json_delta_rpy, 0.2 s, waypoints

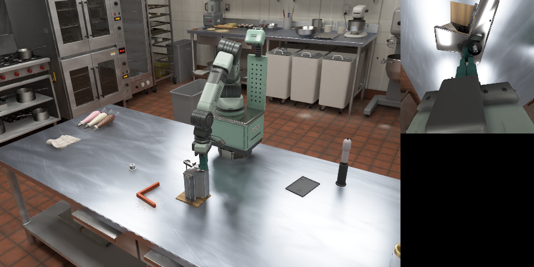R 472 124 177, 0 0 -100, -95 -32 0, 6. Camera 1507 891 947, -72 -54 -43, -59 81 -4

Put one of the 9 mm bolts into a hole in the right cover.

{"arm": {"position": {"x": 0.2, "y": 0.2, "z": -1.9}, "rotation": {"roll": 0.0, "pitch": 0.0, "yaw": -14.0}, "grip": 0.00}}
